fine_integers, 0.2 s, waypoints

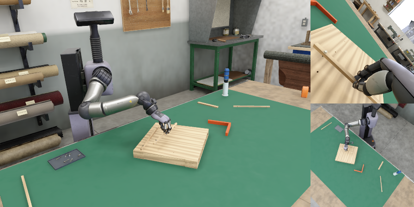R 380 -540 82, 11 1 -99, 74 -67 8, 0, tips 13 33 104, 20 45 105, 5 46 105, -8 35 51. Base. Camera 187 -1597 654, 13 92 -37, 99 -15 -4
38004,-53995,8172,28318,12547,1656,4,1320,3260,10442,1955,4467,10539,550,4582,10462,-815,3475,5098,0,0,0

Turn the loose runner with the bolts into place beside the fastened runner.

36860,-55250,7417,27367,14698,1707,0,1339,3549,10350,1940,4277,10438,534,4407,10381,-816,3477,5089,5,-6,0
